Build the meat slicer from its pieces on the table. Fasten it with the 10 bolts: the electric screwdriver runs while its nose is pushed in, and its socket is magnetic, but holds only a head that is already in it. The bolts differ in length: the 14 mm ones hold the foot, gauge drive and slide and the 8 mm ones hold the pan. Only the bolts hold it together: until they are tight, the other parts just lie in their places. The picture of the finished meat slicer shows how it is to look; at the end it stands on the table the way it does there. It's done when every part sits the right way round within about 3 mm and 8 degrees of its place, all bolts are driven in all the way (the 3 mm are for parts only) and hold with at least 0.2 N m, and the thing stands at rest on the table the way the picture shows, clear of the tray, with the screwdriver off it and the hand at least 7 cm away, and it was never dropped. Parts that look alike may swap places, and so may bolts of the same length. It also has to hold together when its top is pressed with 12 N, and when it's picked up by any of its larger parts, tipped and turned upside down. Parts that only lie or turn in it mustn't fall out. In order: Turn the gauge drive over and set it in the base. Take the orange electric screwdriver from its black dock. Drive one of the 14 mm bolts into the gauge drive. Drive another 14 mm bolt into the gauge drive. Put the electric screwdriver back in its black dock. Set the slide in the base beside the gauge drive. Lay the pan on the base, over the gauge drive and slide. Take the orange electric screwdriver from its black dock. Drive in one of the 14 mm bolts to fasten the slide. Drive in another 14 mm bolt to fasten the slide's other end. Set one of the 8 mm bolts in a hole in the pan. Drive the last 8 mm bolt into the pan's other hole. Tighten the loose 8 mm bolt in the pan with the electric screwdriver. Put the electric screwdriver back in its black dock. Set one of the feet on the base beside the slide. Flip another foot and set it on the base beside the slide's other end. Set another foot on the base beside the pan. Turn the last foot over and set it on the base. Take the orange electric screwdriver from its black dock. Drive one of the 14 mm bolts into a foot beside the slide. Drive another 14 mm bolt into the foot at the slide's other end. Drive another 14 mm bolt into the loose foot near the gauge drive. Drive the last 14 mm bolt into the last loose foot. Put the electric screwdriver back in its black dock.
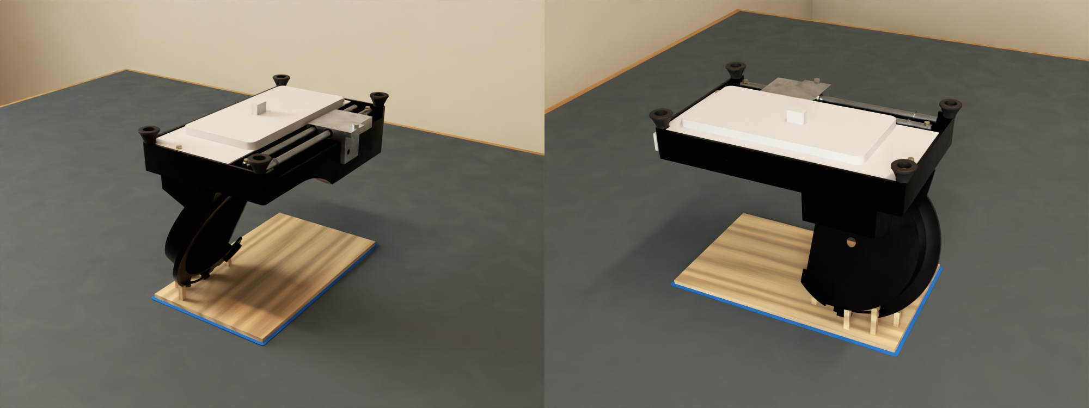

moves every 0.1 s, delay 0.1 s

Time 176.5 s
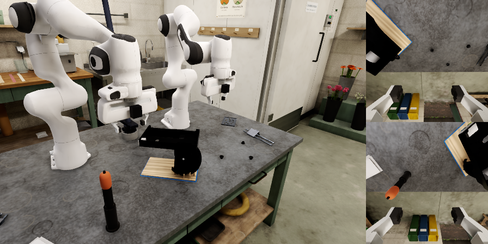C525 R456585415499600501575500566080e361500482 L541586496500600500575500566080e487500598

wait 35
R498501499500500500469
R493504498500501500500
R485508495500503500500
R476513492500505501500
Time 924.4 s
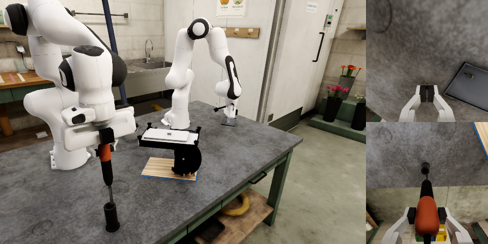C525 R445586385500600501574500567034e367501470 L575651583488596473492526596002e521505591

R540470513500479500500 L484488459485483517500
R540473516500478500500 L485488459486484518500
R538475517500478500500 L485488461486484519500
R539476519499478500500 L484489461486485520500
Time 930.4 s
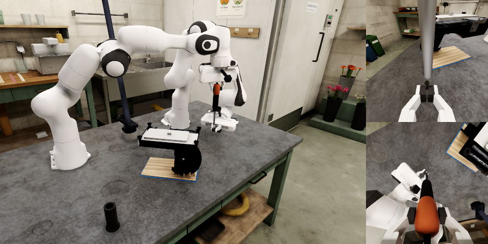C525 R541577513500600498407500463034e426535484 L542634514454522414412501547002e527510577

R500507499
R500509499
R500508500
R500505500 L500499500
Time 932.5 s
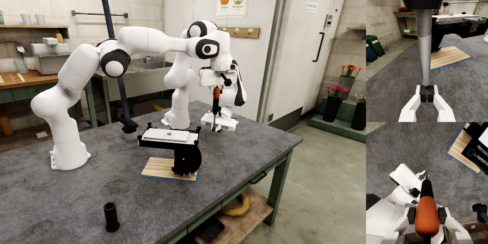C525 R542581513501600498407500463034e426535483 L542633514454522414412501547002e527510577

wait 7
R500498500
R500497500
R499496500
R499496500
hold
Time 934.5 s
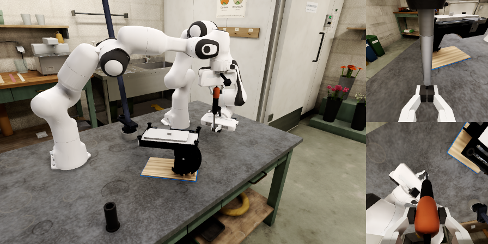C525 R541581513501600498407500463034e425534483 L542633514454522414412501547002e527510577

R500500501
R498499501
R498500500
R499500498
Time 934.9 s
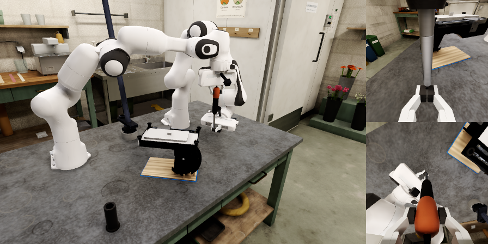C525 R541581513501600498407500463034e425534483 L542633514454522414412501547002e527510577

R501500498
R502499499
R502499501
hold
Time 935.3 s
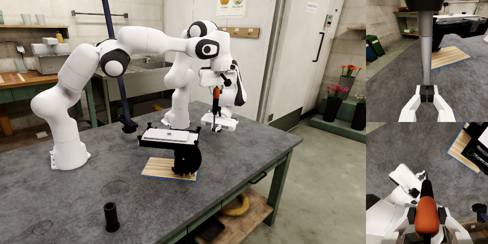C525 R541582513500600498407499463034e426535483 L542633514454523414412501547002e527510577

R500499501
hold
L500500500
hold
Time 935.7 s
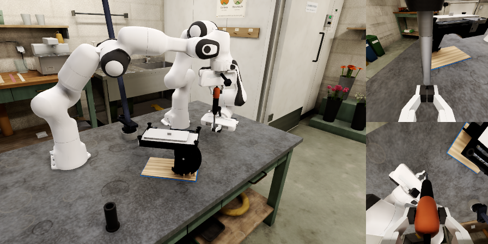C525 R541582513501600498407500463034e426535483 L542633514454522414412501547002e527510577

hold
hold
L500500500
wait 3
R500499500501502499500
R500499500501507499500
R500499500501512500500
R500500500500514500500
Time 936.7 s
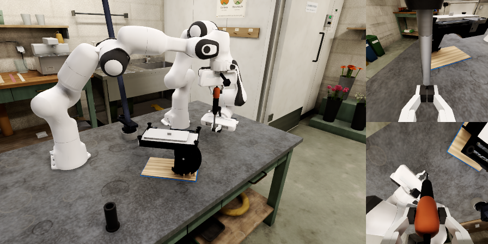C525 R541581513501600498404500472034e425534483 L542633514454522414412501547002e527510577

R500500500500513500500
R500499501500513500500
R500500501500513500500
R500500501500513500500
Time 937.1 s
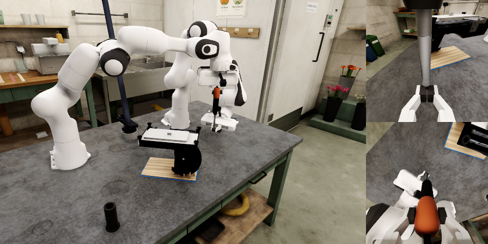C525 R541582513501600498400500493034e425534484 L542634514454523414412501547002e527510577

R500500500500513500500
R500501500500513500500
R500501500500513500500
R499500501500513500500
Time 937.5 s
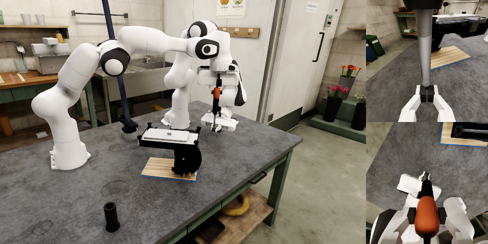C525 R541582513500600498401500513034e425535485 L542634514454523414412501547002e527510577

R499500501500513500500
R499500501500513500500
R500501501500514500500
R500500500500514500500
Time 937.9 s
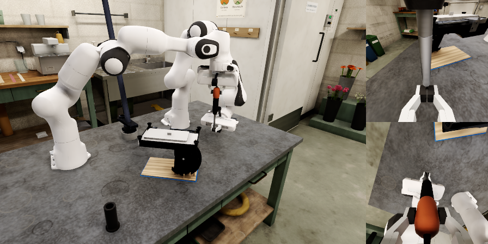C525 R541582514500600497405501533034e425534485 L542634514454523414412501547002e527510577

R500500500500513500500
R500500500500513500500
R500500501500513500500
R500500501500513500500
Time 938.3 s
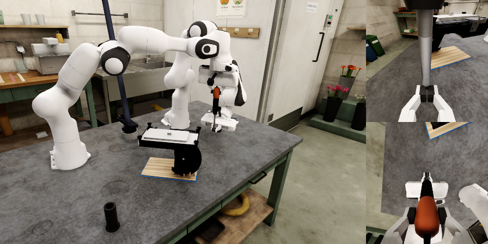C525 R541582514499600497414500551034e425535486 L542634514454523414412501547002e527510577

R500500501500513500500
R501500500500513500500
R501500500501513500500
R500500500501513500500
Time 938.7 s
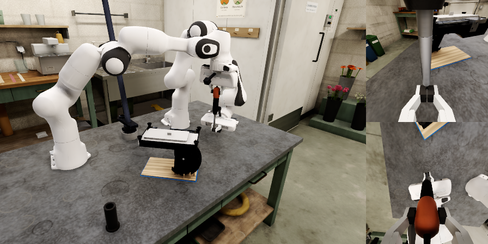C525 R542582514498600498426500567034e426535487 L542634514454523414412501547002e527510577

R500500501500510500500
R500500501500501500500
R500501500500493500500
R500501500500492500500
